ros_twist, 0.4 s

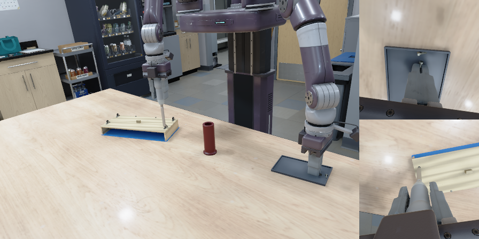R 446 10 182, 1 0 -100, 43 -90 0, 36. L 336 549 15, -1 0 -100, 100 6 -1, 2. Base. Camera 1031 804 487, -59 -70 -39, -73 67 -10

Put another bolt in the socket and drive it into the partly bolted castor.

right_twist: {linear: {x: -0.001, y: 0.003, z: -0.006}, angular: {x: 0.00, y: 0.00, z: 0.00}}
right_gripper: {position: 0.000}
left_twist: {linear: {x: 0.000, y: 0.000, z: 0.000}, angular: {x: 0.00, y: 0.00, z: 0.00}}
left_gripper: {position: 0.000}
cmd_vel: {linear: {x: 0.000, y: 0.000}, angular: {z: 0.000}}
